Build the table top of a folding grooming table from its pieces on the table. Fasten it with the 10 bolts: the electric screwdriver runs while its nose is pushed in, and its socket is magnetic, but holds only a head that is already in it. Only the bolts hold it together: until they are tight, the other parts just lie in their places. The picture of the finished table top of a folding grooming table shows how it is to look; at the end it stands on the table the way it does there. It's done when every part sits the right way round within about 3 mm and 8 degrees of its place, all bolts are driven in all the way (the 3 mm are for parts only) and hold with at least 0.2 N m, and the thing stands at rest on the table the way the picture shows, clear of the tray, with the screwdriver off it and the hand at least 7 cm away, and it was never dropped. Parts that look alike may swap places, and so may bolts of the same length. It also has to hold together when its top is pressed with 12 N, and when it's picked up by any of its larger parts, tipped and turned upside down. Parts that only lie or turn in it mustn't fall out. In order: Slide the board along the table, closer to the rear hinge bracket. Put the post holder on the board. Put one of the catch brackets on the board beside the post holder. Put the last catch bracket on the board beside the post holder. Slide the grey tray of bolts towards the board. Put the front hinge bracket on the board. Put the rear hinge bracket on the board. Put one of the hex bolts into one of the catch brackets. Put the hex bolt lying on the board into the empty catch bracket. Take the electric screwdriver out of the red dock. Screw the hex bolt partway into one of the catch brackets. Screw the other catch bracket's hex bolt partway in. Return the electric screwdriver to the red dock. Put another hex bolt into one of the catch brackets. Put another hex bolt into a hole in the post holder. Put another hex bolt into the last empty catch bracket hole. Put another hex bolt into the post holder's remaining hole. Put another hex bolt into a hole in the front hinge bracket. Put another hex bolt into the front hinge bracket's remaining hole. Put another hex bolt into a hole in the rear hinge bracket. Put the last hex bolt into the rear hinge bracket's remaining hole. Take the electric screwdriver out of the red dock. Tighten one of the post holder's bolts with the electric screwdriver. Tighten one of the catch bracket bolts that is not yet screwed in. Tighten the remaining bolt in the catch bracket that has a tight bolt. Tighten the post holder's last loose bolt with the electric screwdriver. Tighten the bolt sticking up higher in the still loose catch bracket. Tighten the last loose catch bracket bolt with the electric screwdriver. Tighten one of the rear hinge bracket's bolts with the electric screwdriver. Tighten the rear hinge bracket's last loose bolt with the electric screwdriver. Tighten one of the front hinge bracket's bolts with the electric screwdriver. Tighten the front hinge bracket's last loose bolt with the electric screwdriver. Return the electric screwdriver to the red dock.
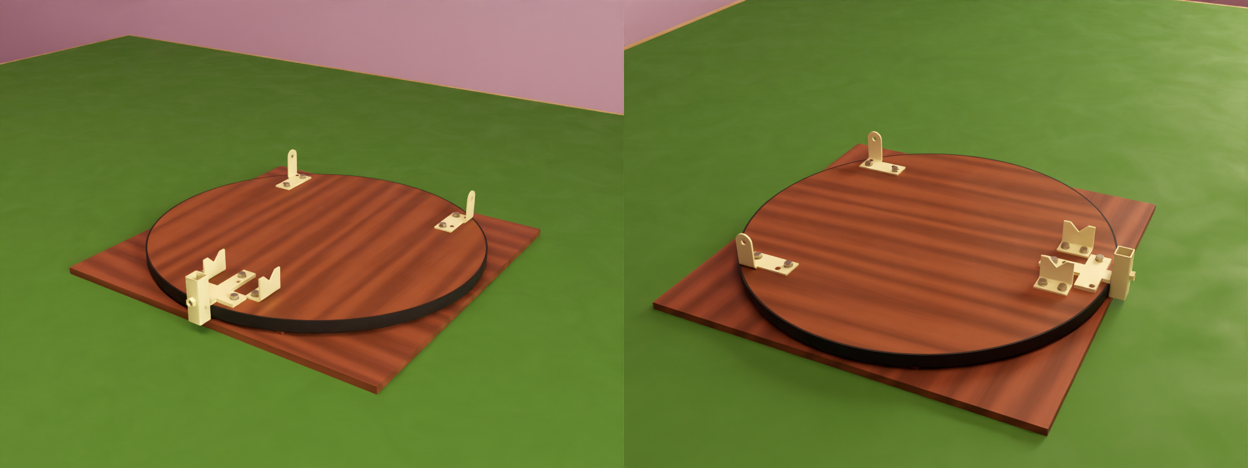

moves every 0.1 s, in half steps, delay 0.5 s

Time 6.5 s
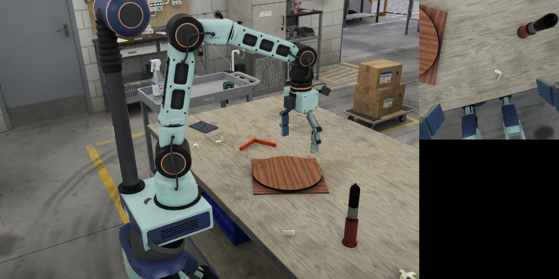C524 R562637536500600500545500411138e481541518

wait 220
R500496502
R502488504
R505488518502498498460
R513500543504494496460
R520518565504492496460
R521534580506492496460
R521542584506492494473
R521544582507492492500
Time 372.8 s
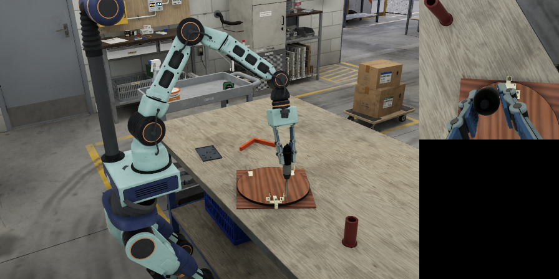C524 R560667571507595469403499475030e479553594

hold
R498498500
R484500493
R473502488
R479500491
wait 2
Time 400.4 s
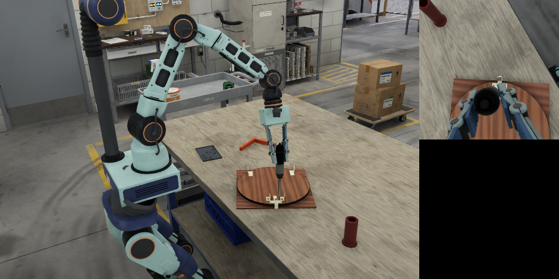C524 R552666571508595469403500475030e473550592

hold
hold
hold
hold
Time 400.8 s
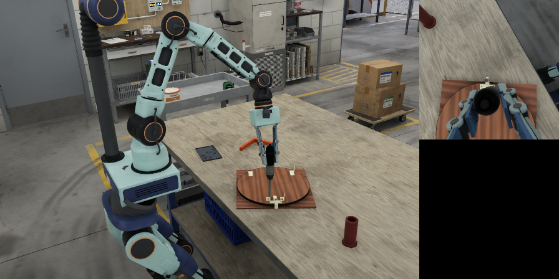C524 R543666571507595469403499475030e468547590

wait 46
R500498506
R499498510
R501504512
R501510512
R501512510
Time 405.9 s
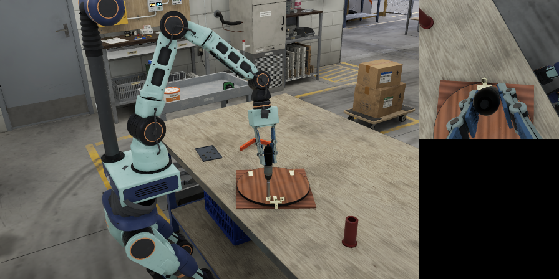C524 R542666570507595469403499475030e467546590

R500512504
R500508500
R500504500
R500502500
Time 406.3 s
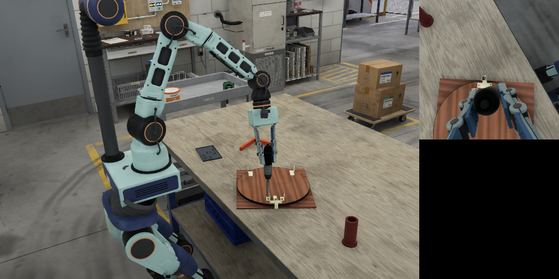C524 R542667572507595469403499475030e467547591

hold
hold
hold
hold
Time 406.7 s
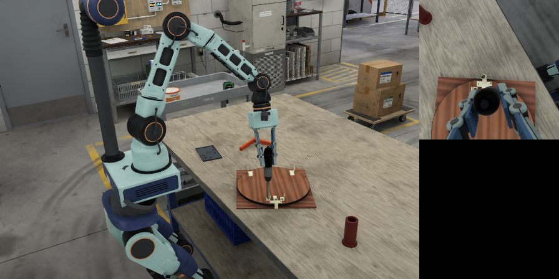C524 R543669573507595469403499475030e469548592

hold
hold
hold
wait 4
R500500502
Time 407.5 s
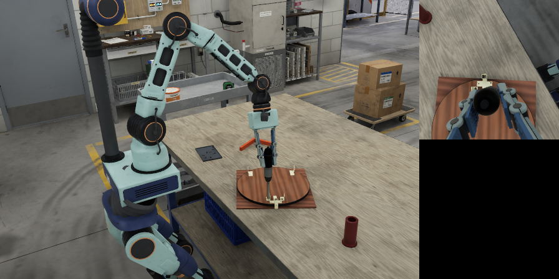C524 R543670573507595469403499475030e469548592

hold
R502502502
R502502502
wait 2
R500502502502496498500
